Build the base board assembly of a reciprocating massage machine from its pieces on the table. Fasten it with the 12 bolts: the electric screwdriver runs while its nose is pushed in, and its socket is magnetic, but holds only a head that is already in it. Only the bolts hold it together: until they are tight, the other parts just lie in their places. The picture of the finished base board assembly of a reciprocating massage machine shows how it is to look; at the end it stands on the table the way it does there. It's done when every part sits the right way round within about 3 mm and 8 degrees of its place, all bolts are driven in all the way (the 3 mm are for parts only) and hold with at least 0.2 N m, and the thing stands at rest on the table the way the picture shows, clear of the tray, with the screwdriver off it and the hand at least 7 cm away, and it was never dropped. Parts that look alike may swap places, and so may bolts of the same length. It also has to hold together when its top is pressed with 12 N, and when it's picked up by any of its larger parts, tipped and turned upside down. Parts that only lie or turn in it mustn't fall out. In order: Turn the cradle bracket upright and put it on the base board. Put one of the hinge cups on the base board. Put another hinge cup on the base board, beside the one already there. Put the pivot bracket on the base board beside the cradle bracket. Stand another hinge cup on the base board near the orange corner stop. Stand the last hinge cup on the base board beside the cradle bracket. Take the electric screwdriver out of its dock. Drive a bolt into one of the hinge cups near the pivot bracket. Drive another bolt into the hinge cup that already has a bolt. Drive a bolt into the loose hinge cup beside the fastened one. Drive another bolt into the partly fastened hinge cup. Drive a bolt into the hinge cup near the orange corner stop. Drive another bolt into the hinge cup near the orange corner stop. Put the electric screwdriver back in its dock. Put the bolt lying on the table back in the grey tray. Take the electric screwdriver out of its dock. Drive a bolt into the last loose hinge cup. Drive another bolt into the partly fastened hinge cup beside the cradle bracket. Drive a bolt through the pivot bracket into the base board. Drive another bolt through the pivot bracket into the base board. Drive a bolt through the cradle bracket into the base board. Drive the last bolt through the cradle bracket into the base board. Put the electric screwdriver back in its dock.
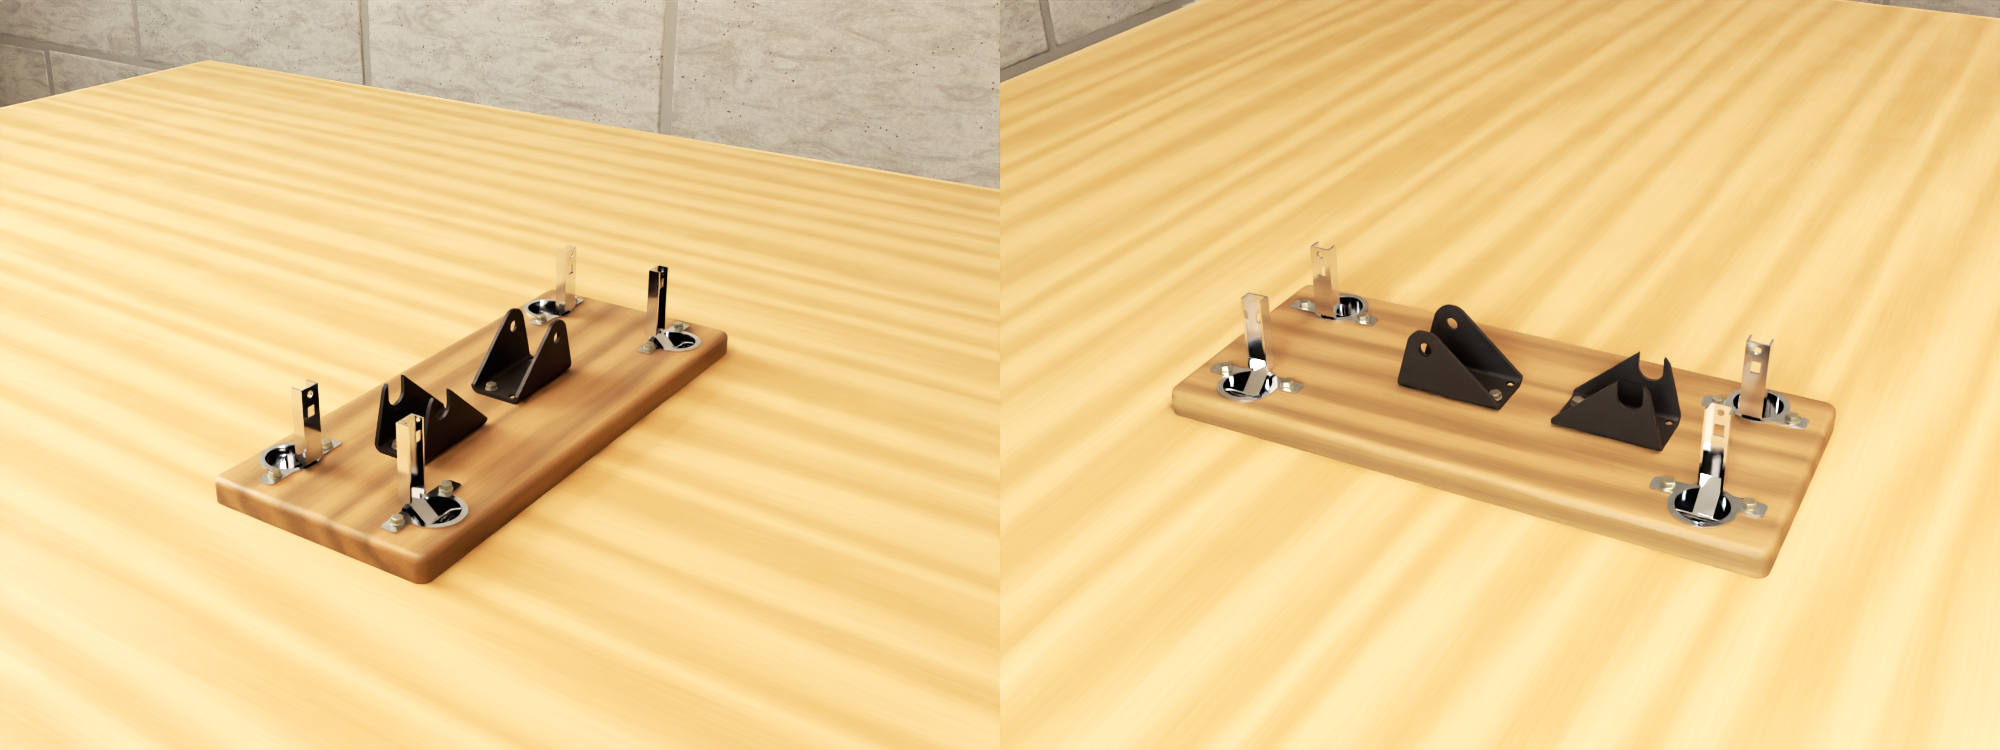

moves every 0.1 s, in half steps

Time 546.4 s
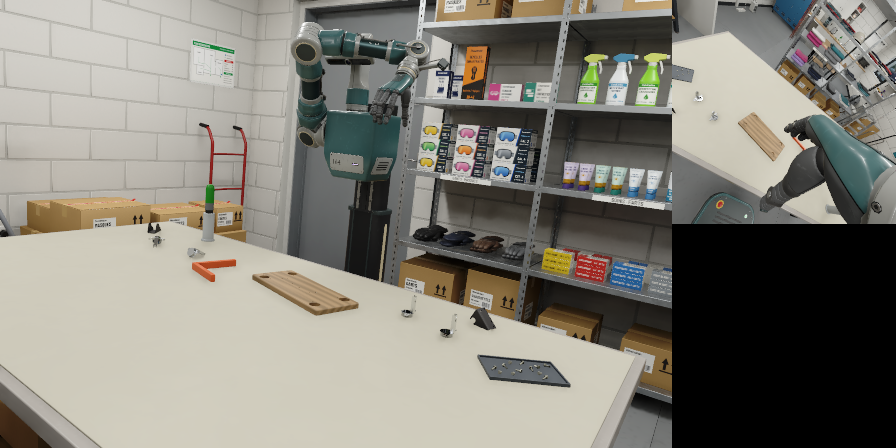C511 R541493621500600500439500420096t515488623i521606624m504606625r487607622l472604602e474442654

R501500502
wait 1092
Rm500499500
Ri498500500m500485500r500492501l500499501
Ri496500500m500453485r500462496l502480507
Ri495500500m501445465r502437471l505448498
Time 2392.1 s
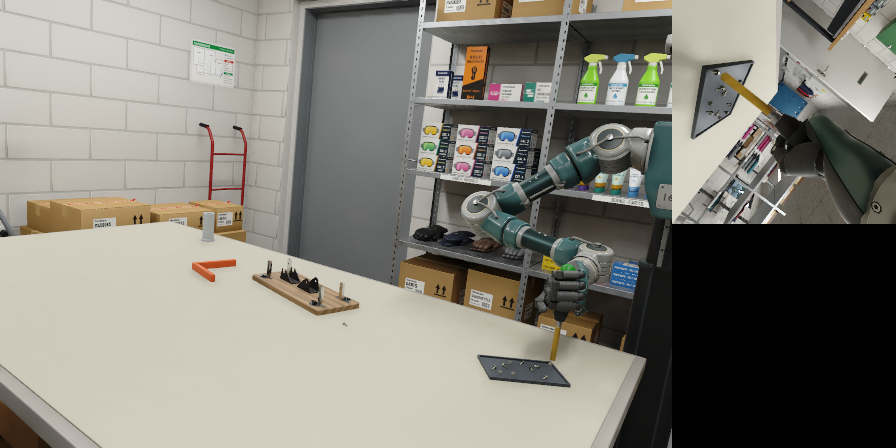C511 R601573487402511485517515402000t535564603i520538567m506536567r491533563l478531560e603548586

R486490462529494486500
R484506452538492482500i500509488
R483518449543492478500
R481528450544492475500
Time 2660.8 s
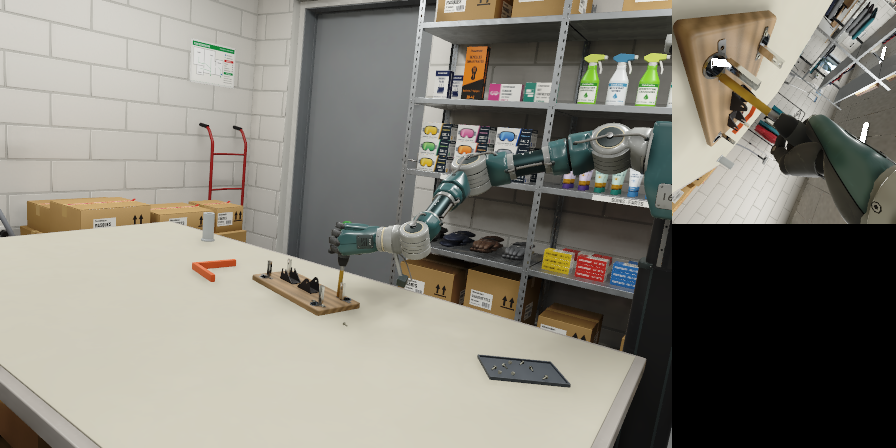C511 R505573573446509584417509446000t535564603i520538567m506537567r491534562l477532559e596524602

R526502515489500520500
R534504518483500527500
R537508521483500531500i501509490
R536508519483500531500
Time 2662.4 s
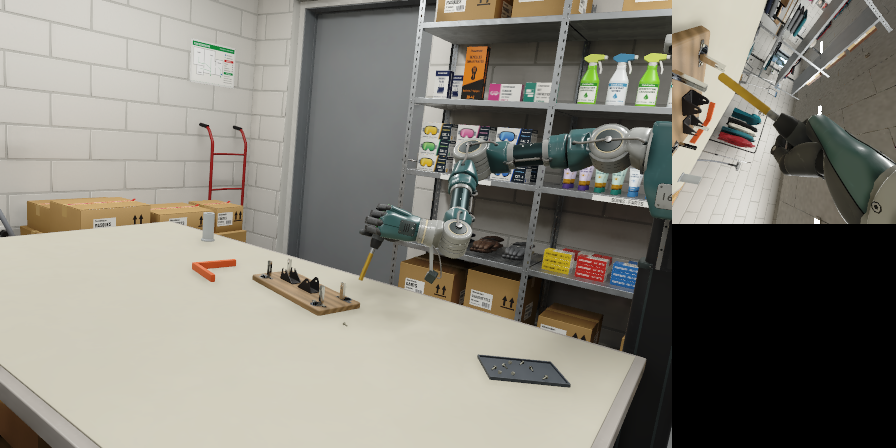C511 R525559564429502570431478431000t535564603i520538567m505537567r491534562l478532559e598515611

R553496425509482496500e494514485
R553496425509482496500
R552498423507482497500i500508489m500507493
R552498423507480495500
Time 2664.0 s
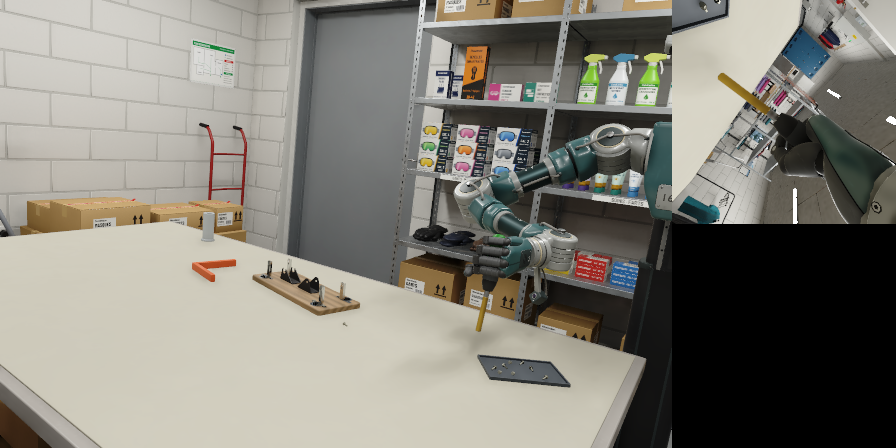C511 R569561494402503520481505402000t535564603i520538567m505537567r491534562l477532559e597541585

R554506427506480493500
R545512437504482494500m500508494
R534522451502484495500
R522530469502488495500l501508490
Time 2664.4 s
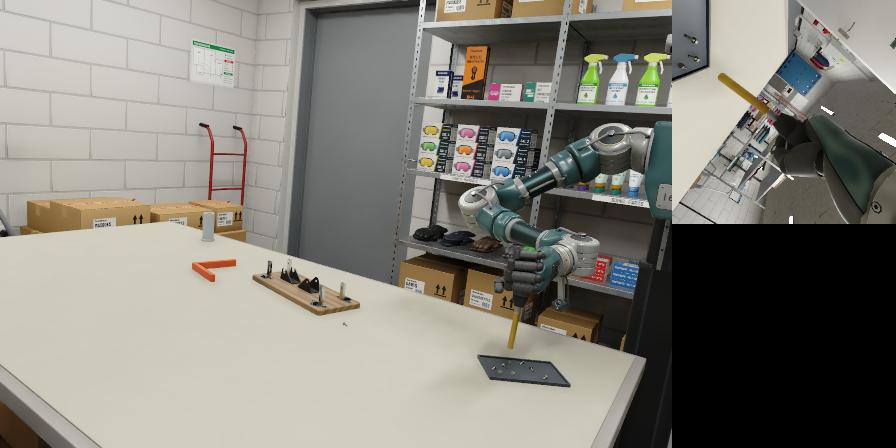C511 R578564479400506507494509401000t535564603i520538567m506537567r491534562l478532559e599545576

R509538485502490495500
R502534495
R499524498499496498500
R502514499
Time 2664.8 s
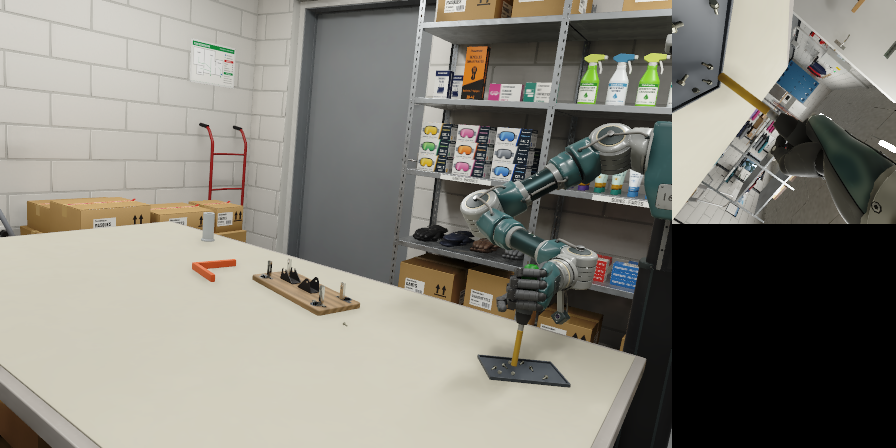C511 R579571477400508502499510400000t535564603i520538567m506537567r491534562l478532559e600547575

R503506501501498497500i501509490l500508490
hold
hold
hold
hold
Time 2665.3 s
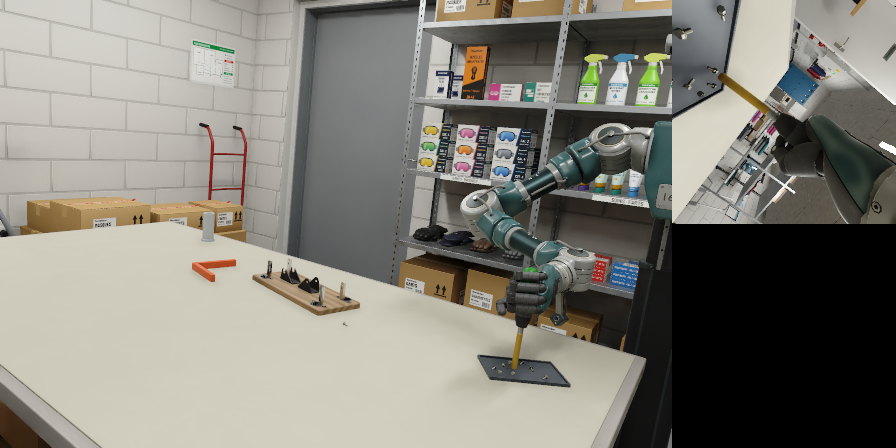C511 R578572477400509501500510401000t535564603i520538567m505537567r491534562l478532559e600547576

Rm499507493
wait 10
Ri501508489
hold
Rm500508494
Rl499508491
hold
hold
Ri500509489
Rl500508490
hold
hold
hold
hold
hold
hold
Rm500507493
hold
hold
Rl501508490
hold
hold
hold
hold
Rm499508493
hold
hold
hold
Rl500508490
Ri501509489
hold
hold
hold
Rm500508494
hold
hold
hold
hold
hold
Rl499507489
hold
hold
Rl500508490
hold
Rm500507493
hold
hold
Ri501509490
hold
Rl501508490
hold
hold
Rm499508494
hold
hold
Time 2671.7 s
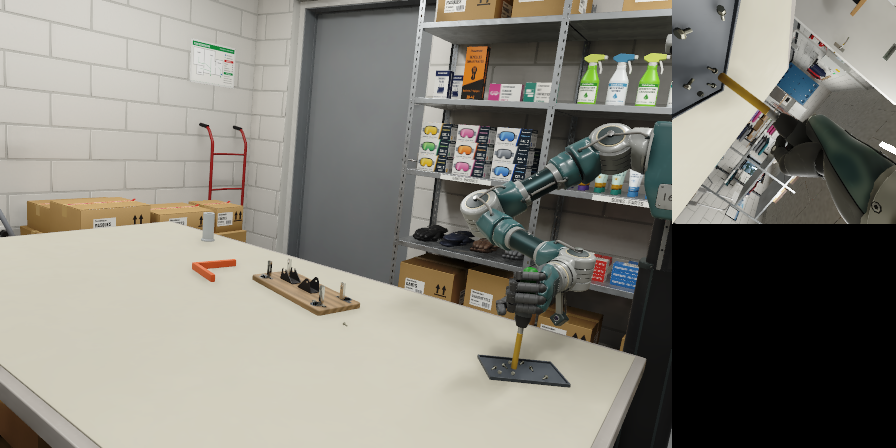C511 R578572477400509501500510401000t535564603i520538567m505537567r491534562l478532559e600547576

hold
hold
Rl500508490
hold
hold
Ri500509489
hold
hold
hold
hold
hold
hold
Rm500507493
Rl500508491
hold
Rr498510492
hold
hold
hold
hold
hold
hold
Rr499510492
hold
hold
hold
Ri501509489
hold
Rm500508494
hold
hold
hold
hold
Rl499508490
hold
hold
hold
Rl500508490
Rm499507493
hold
hold
hold
hold
hold
hold
Rl501508490
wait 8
Rm500508494
hold
hold
hold
Rr499510491l500507489
hold
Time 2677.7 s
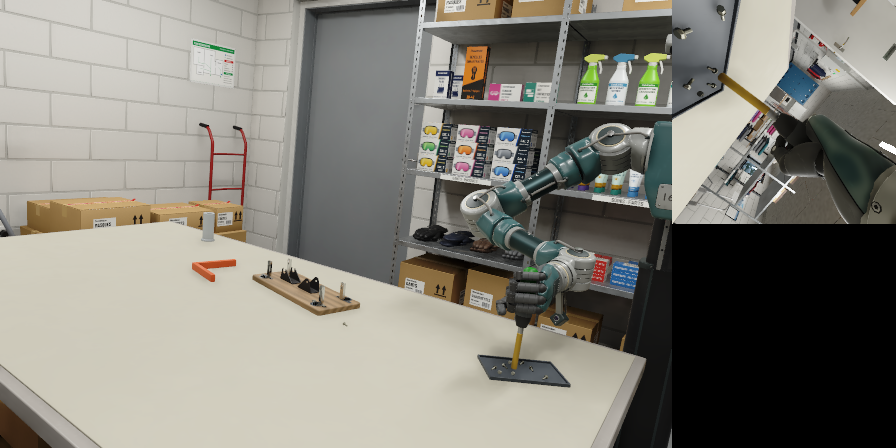C511 R578572477400509501500510401000t535564603i520538567m506537567r491534562l478532559e600547576

hold
hold
Rl500508490
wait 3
Rm500507493r498510492
hold
R502500499
R499504498
R499508498
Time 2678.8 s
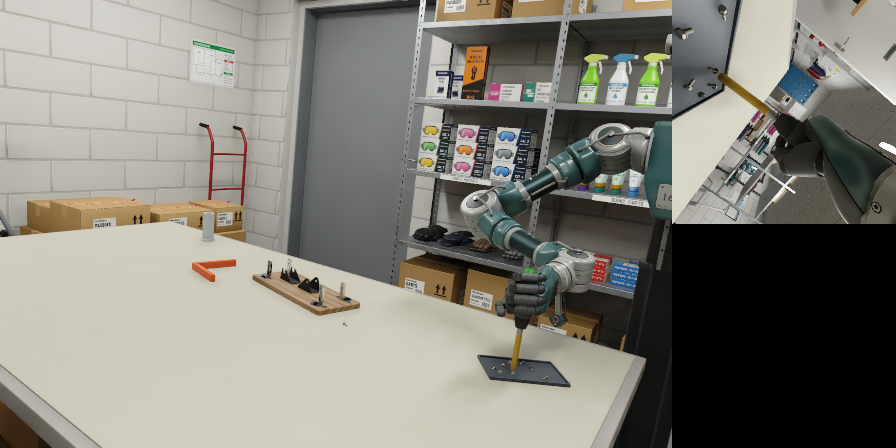C511 R578573476400509501500510401000t535564603i520538567m506537567r490533562l478532559e600547576

R502510499499500498500
R502508499r499510492
R502504499
hold
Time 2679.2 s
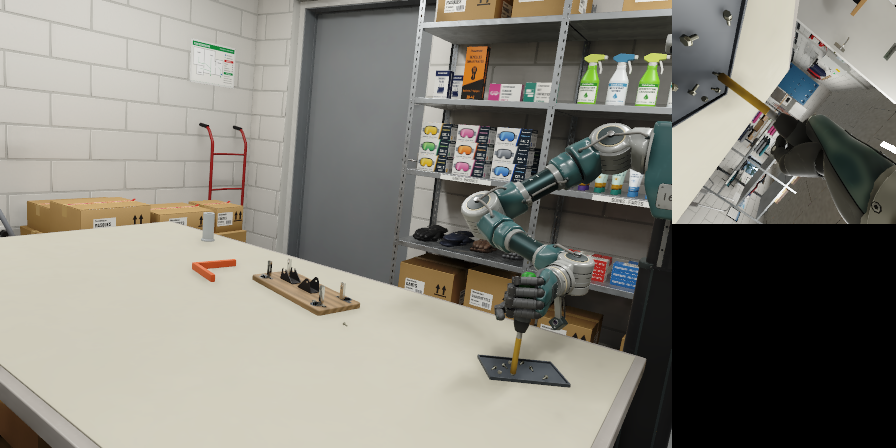C511 R578575476400510501500510400000t535564603i520538567m506537567r491533562l478532559e600548576

Rm499508494
Rl500508491
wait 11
Rm500508493
hold
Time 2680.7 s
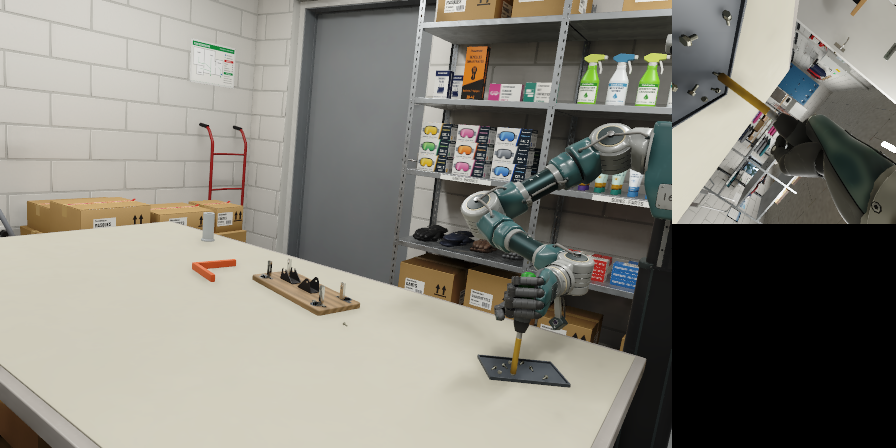C511 R578575476401510501500510400000t535564603i520538567m505537567r491534562l478532559e600548575

hold
Rr499510493
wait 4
Rr498510492
hold
hold
Ri500509490
Rl500508490
hold
hold
hold
R505500502
R508500503r499510492e497496499
R512500503i501509489
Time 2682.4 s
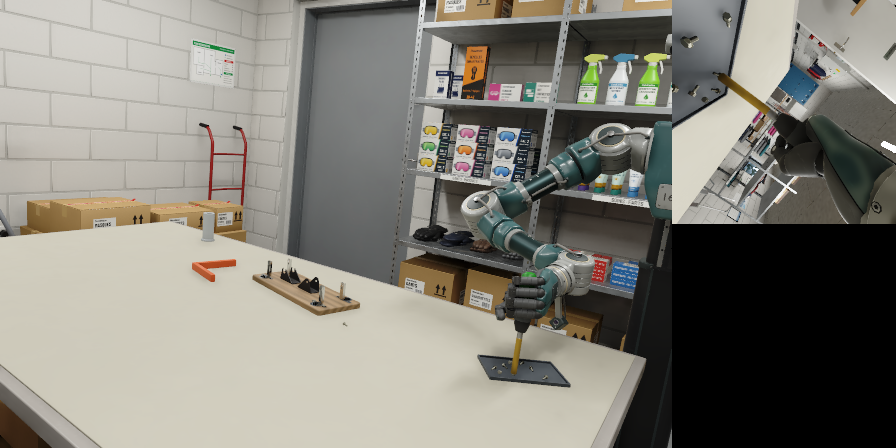C511 R578575476401510501500510400000t535564603i520538567m505537567r490534562l478532559e600547575

R522500506
R530500509
R533502510
R533500510r499510491
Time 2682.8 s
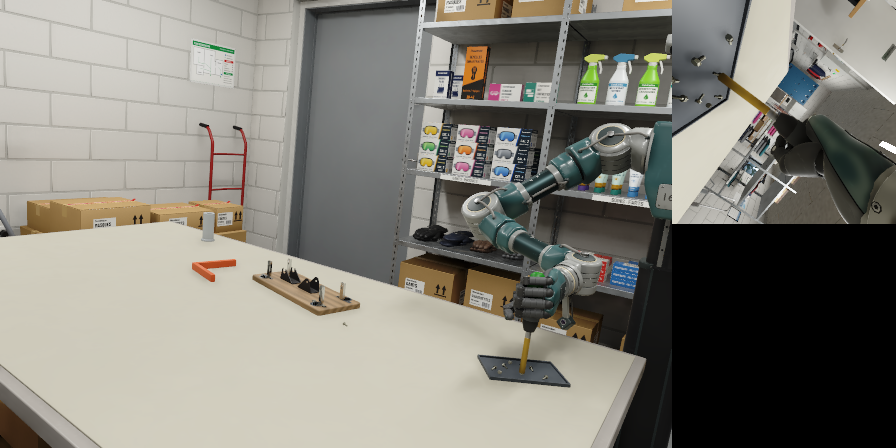C511 R583575478401510501500510400000t535564603i520538567m505537567r491534562l478532559e601549576

R533500510
R533500510
R531500511
R531500513
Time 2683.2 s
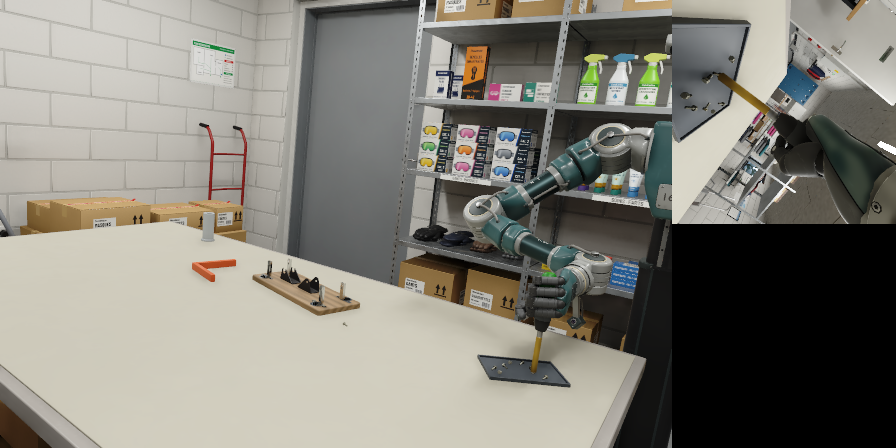C511 R590575480401510501500510400000t535564603i520538567m505537567r491534562l478532559e603551576

R530500513
R530500513
R529500516
R528500519e502500504
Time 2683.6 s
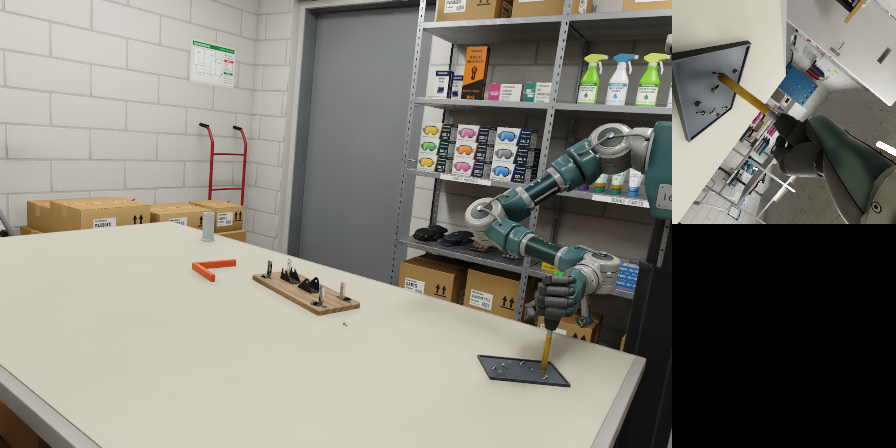C511 R595575483401510501500510400000t535564603i520538567m505537567r491534562l478532559e604552577

R524500520
R519500520i501508489
R518500521
R515500520
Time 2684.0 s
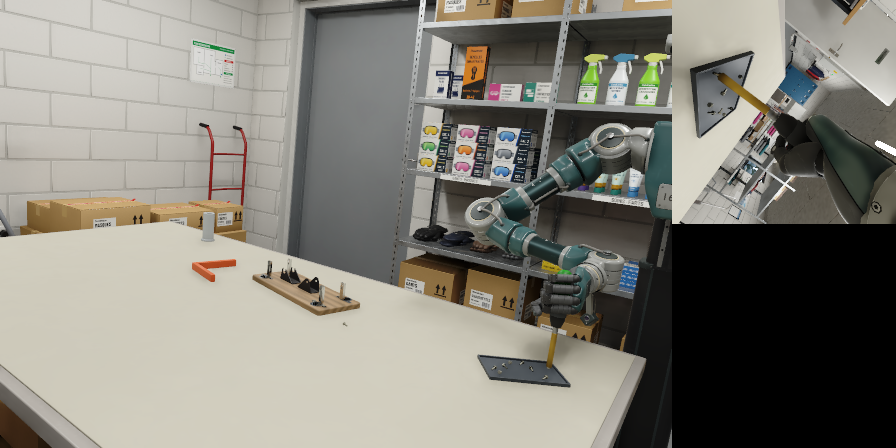C511 R599575488401510501500510400000t535564603i520538567m505537567r491534562l478532559e604552579

R511500515
R509498511l501508489
R509498507
R508498503r498510492
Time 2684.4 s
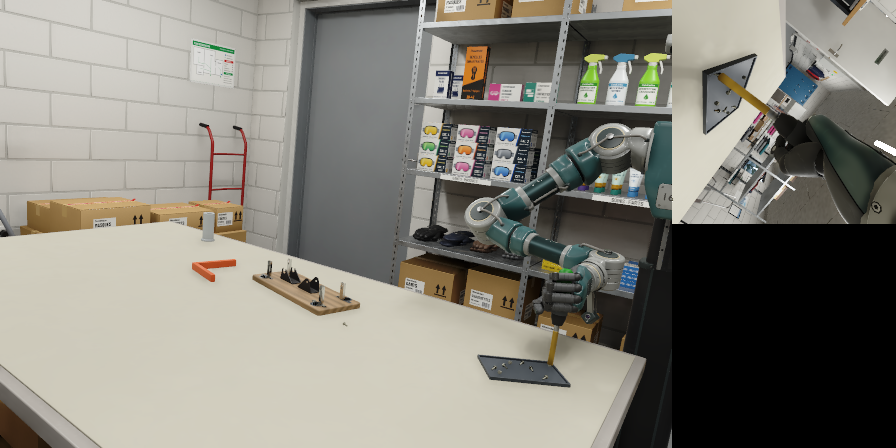C511 R601575490401510501500510400000t535564603i520538567m506537567r491534562l478532559e605552581

R507496501l500508490
R505494502
R504492500
R501486497504500498500
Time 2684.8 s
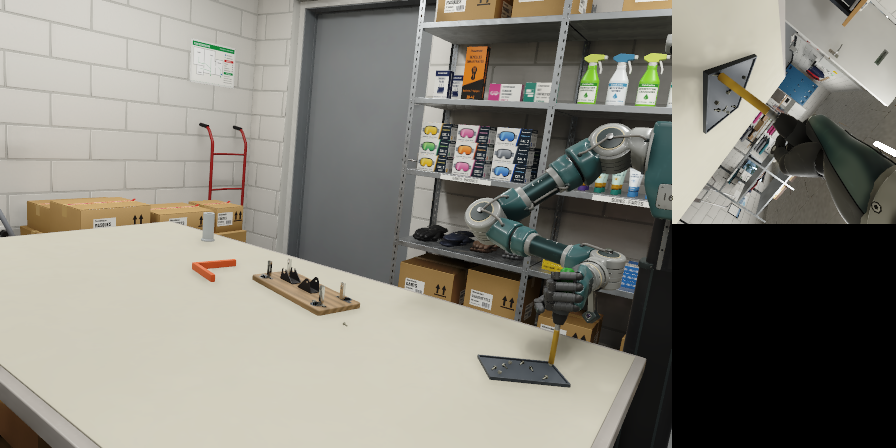C511 R602574490400510501500510401000t535564603i520538567m506537567r490534562l478532559e605553581

R498478490509498496500
R493474479516498491500
R487484464527498486500r499510492
R482498453536496483500m500508494
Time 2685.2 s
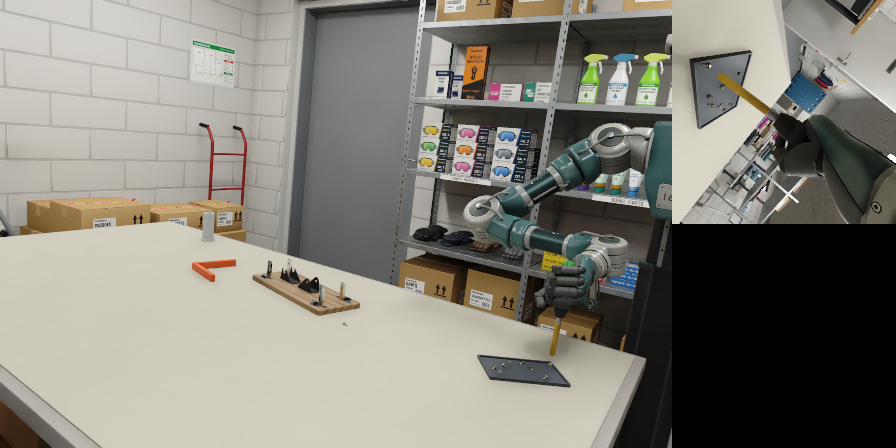C511 R600571486401515501502523403000t535564603i520538567m506537567r490534562l478532559e603551576

R480512448541494478500
R480522448544492475500e485482443
R483530449544492475500
R483536451542494476500
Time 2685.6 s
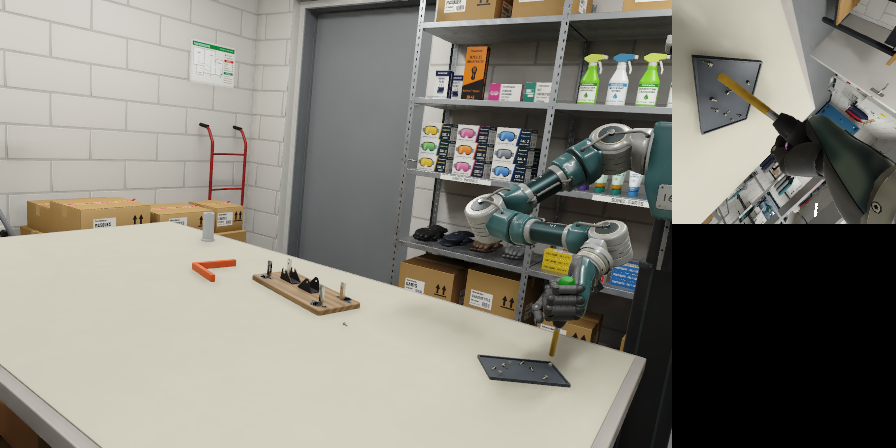C511 R595576474405530504512552415000t535564603i520538567m506537567r491534562l478532559e600548563

R485542454544494475500l500508491
R485544459543494473500
R487548464541496474500
R489552470539496475500
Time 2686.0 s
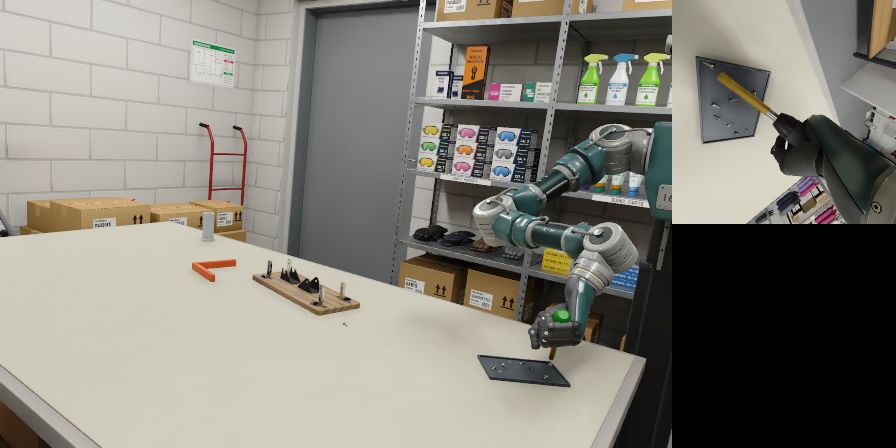C511 R591587465411544513526573437000t535564603i520538567m506537567r491534562l478532559e602547549

R494550475536496476500
R497544482529498481500
R501530491517498489500i500509490m499507493
R501518497508498492500
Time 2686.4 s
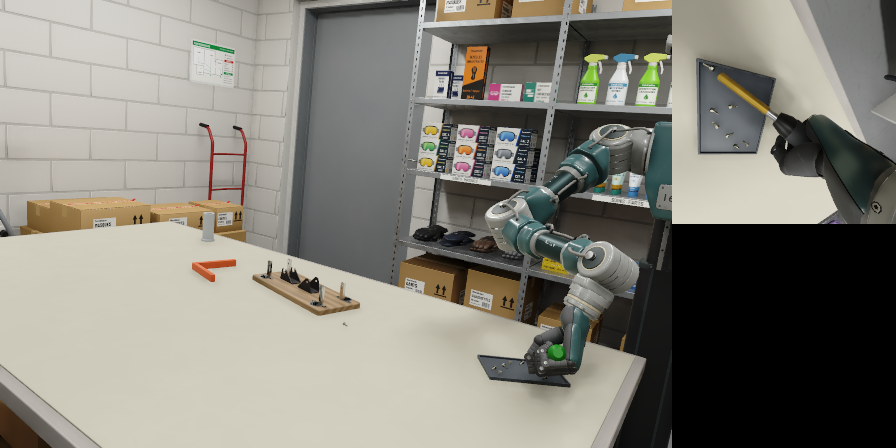C511 R590598461417551522537581455000t535564603i520538567m506537567r491534562l478532559e606547538

hold
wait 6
Ri501508489
Rl499508490
hold
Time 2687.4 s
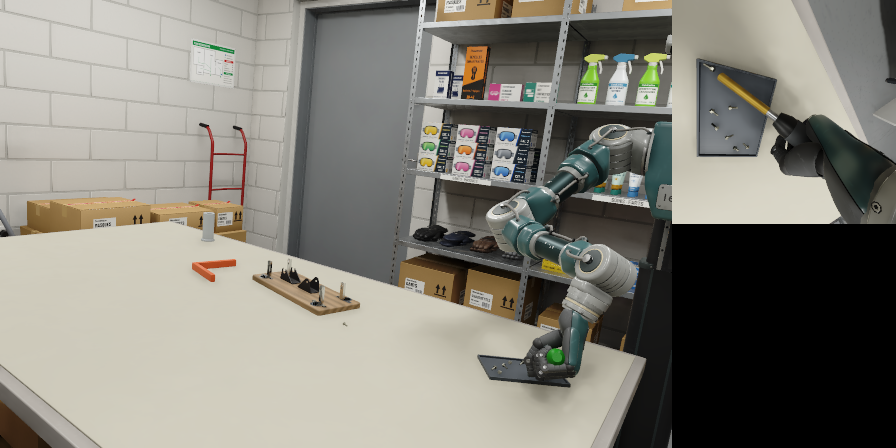C511 R590599461418552522539581456000t535564603i520538567m505537567r491534562l477532559e606547538

hold
hold
hold
hold
Rl500508491
hold
hold
Rm500508494
hold
Rr498510493l501508490
hold
hold
Rr499510492
hold
Rm500507493
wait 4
Rl500508490
hold
hold
Ri500509489
hold
hold
Rr499510491
hold
Rl499507490
hold
hold
hold
Rr498510493
hold
Rl501508490
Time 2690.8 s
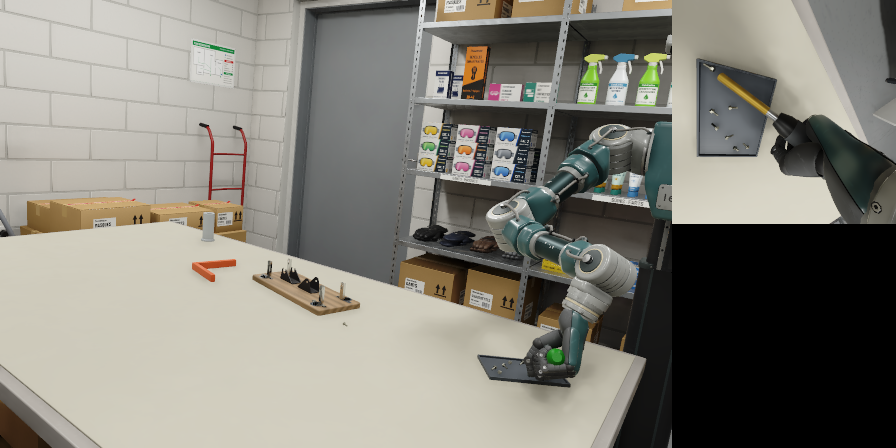C511 R590599461418552522539581456000t535564603i520538567m506537567r491533561l478532559e606547538

Rr499511494
Rm499507493
Ri501508489
hold
hold
hold
hold
Rr498511494
hold
hold
hold
hold
Rr499510493
hold
hold
hold
hold
Rm500508493
hold
Rr499510492
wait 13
Rl500507489
hold
Rm500508494r499510492
hold
hold
hold
Rl500508490
hold
hold
hold
hold
Rm499507493
hold
hold
Rr498510492
hold
hold
hold
hold
Rr499510492
hold
Rl500508491
Rm500508494
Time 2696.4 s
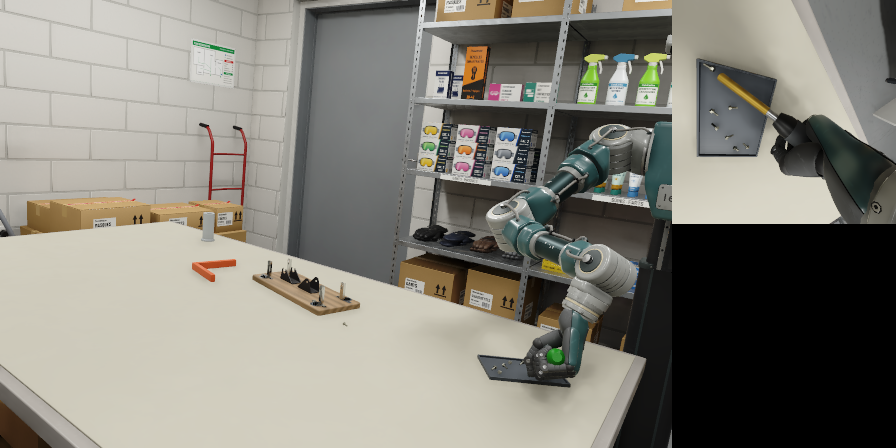C511 R590599461418552522539581456000t535564603i520538567m505537567r491534562l478532558e606547538

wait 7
Rm500507493r499511494
hold
hold
Rl501508490
hold
hold
Ri500508489r498511494
hold
hold
hold
Rr499511494l500507490
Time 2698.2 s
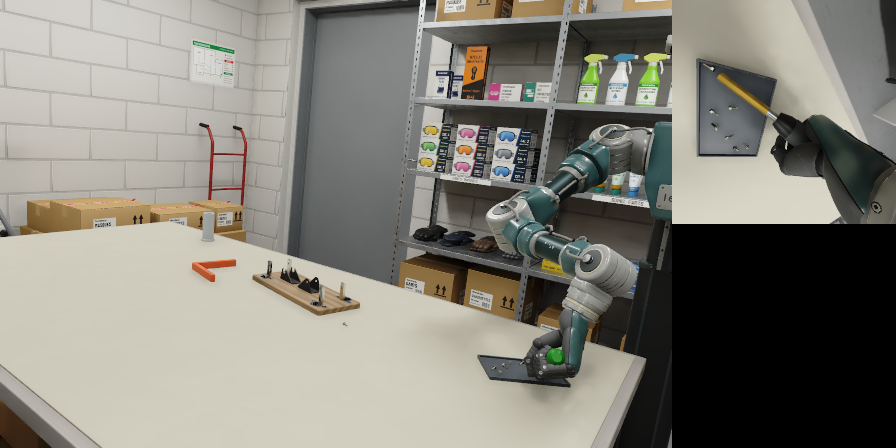C511 R590599461418552522539581456000t535564603i520538567m506537567r491534562l478532559e606547538

hold
hold
hold
hold
hold
Rm499507493
hold
hold
Rr499510492
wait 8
Ri501508489
Rm500508493
Rr498510492l500507490
hold
hold
hold
hold
Rr499510492
hold
Rl500508490
hold
hold
hold
Rr499511494
hold
hold
hold
Rr499511494
hold
Rr498511495
hold
hold
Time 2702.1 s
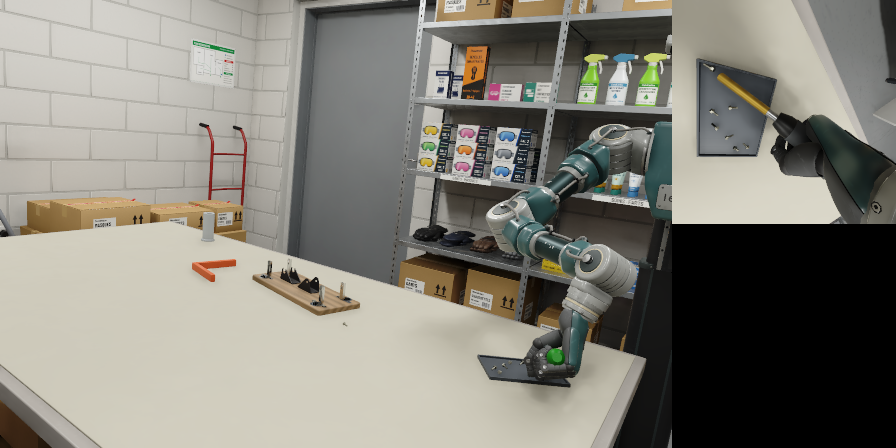C511 R590599461418552522539581456000t535564603i520538567m505537567r491533561l478532559e606547538

R504502500498498494500
R506508499495494489500
R509510501494492485500r499510493
R511510500493492483500
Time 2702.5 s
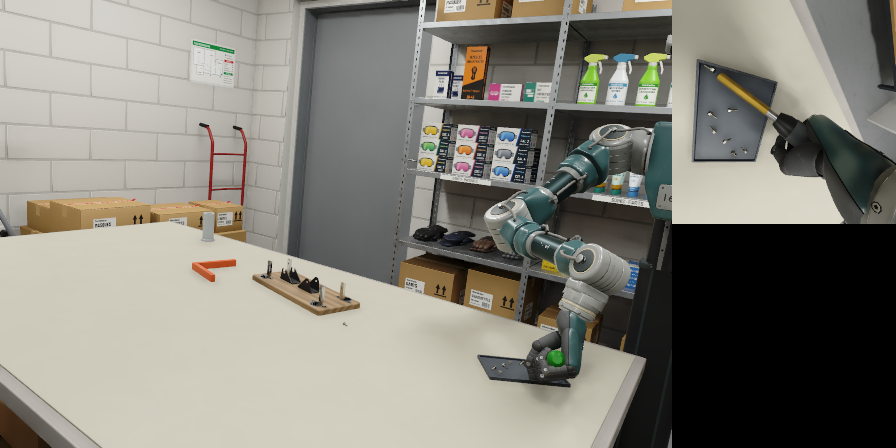C511 R591601461420558518546577455000t535564603i520538567m505537567r490534562l478532559e605547541

R510506502495494487500
R506500504
R505498507
R505498507
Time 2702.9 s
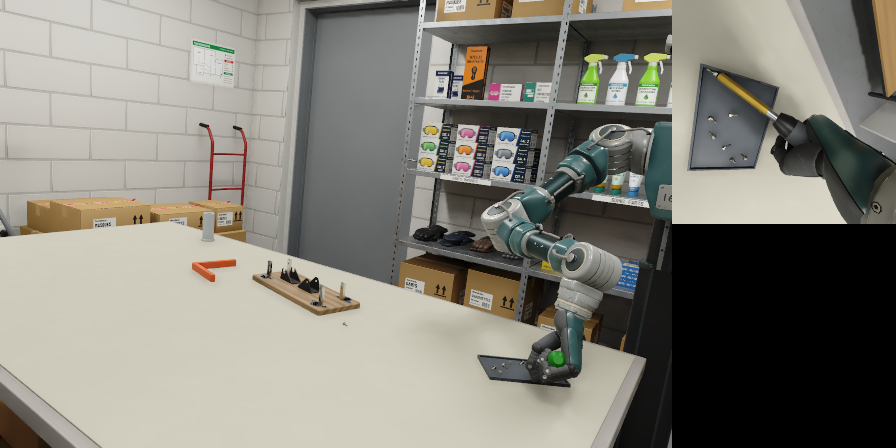C511 R592602462423562514551573454000t535564603i520538567m505537567r490534562l478532559e605548543

R505498507
R503498507
R503500507r499510492
R503500507i500509489
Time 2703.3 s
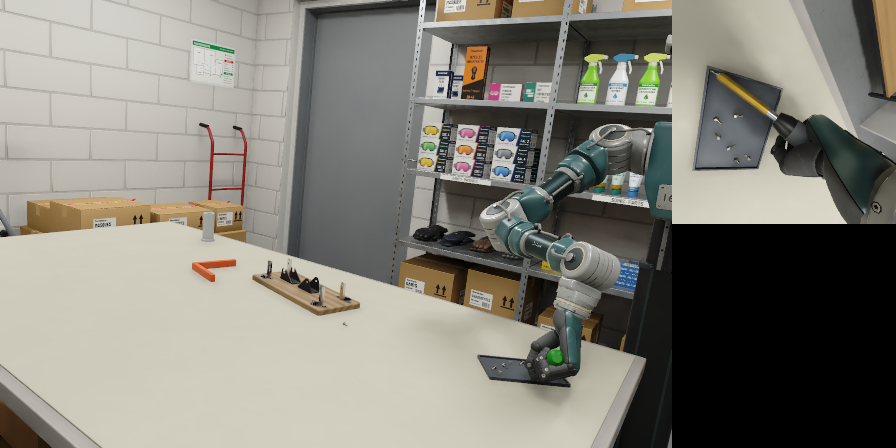C511 R592602463423562514551573455000t535564603i520538567m505537567r490534562l478532559e604548544

R505502502495496489500m500508494
R508508499490490476500l501508490
R509508496487486469500
R511508495484484468500
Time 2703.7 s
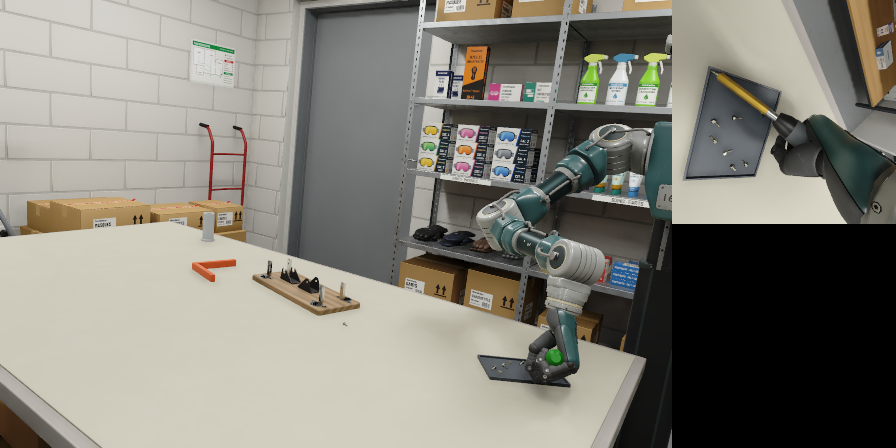C511 R593604462432574506564562454000t535564603i520538567m506537567r491534562l478532559e603548548

R506504499492494486500
R501496506505506513500
R499490509513512529500
R500488511514514533500
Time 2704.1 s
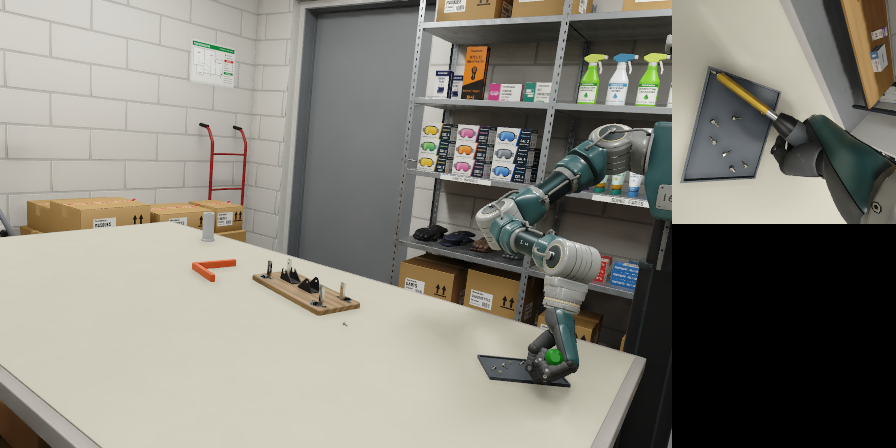C511 R593603463430571508560565454000t535564603i520538567m506537567r491534562l478532559e603548548

R500488511514516533500m500507493l500508490
R499486509514516533500
R499486509515516535500
R501486508514516533500m499507493
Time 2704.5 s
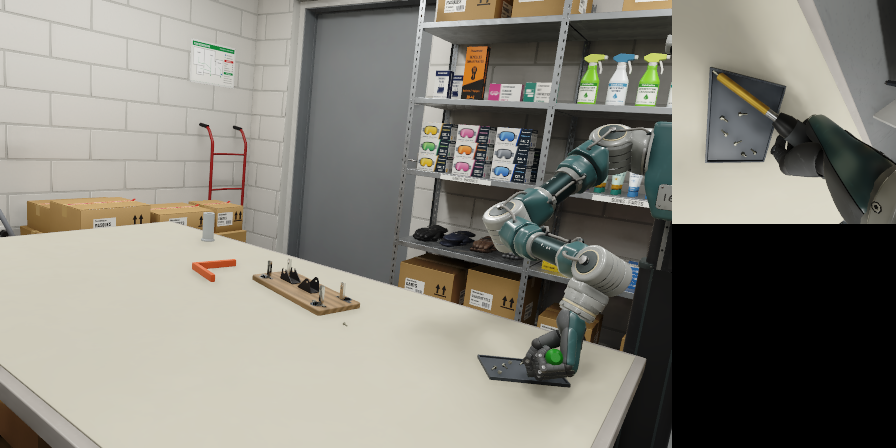C511 R591600465417551524537582456000t535564603i520538567m506537567r491533561l478532559e606548541

R503492503506506515500
R504504498493494488500i501508489
R505510496486486473500r499511494
R506510493484484468500e485494532
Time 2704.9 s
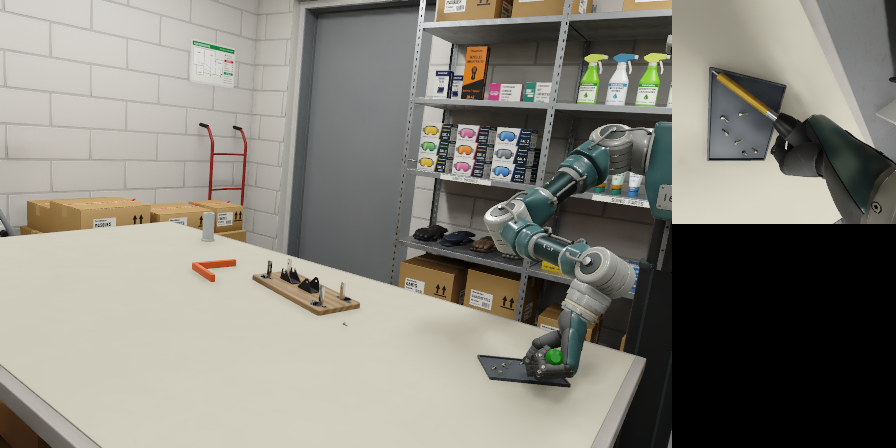C511 R591600465418554521541580456000t535564603i520538567m505537567r491533561l478532559e605548542

R508510492484484468500
R510510493484484468500l499507490
R510510493486484467500r499511495
R510510493484484468500
